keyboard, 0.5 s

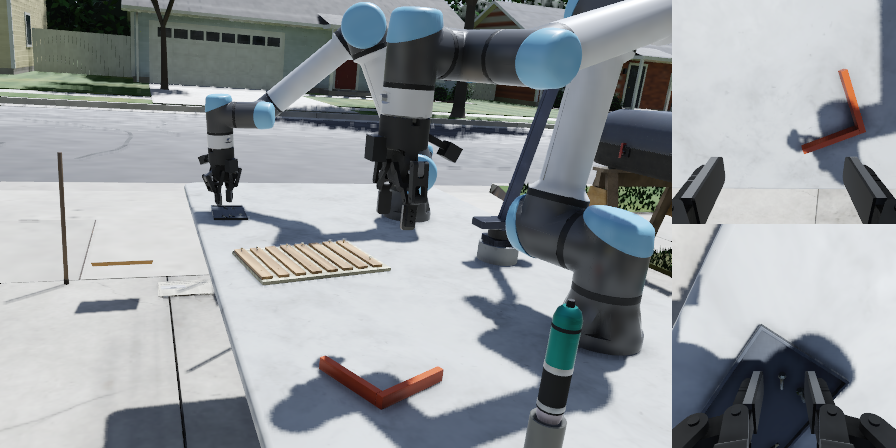R -307 400 1688, 7 100 7, 63 -10 77, 32. L 107 213 860, 0 100 0, 31 0 -95, 85. Camera 443, 2 26 96, 100 -7 0

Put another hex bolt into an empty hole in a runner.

R> a1 f4 w2 k4 j3 x21
